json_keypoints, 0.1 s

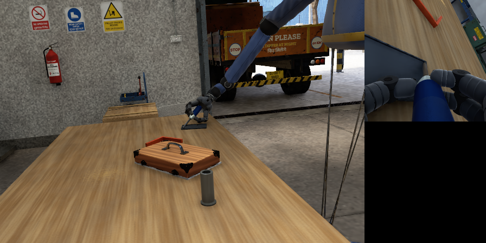R 793 -539 813, 51 74 -44, 73 -10 68, 17, tips 0 -21 157, 15 16 159, -15 22 159. Base. Camera 542 1303 1222, 16 -96 -23, -99 -15 -8
{"arm": {"points": [731.2, -628.2, 865.2, 779.2, -537.6, 800.1, 806.1, -541.3, 825.3], "thumb": [0.0, -20.9, 157.0], "index": [15.2, 15.5, 158.8], "middle": [-15.2, 21.9, 159.0]}, "base": [0.0, 0.0, 0.000]}

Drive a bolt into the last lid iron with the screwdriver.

{"arm": {"points": [731.2, -627.7, 865.9, 784.3, -538.1, 805.3, 800.6, -540.2, 820.5], "thumb": [0.0, -8.3, 151.0], "index": [15.2, 10.2, 156.4], "middle": [-15.2, 4.1, 149.4]}}
